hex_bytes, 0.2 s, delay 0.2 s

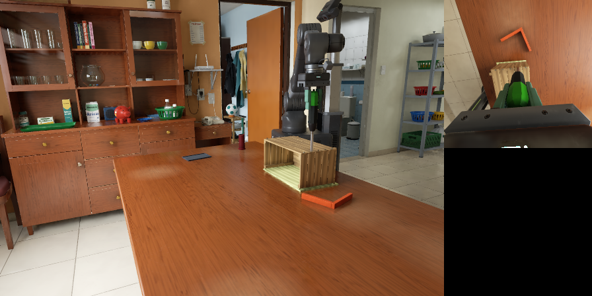R 342 113 1110, 1 100 0, -94 1 -33, 33. Base. Camera 1210, -1 23 97, 100 3 0

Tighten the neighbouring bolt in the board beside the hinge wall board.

8027FE819800800800FFE800800800
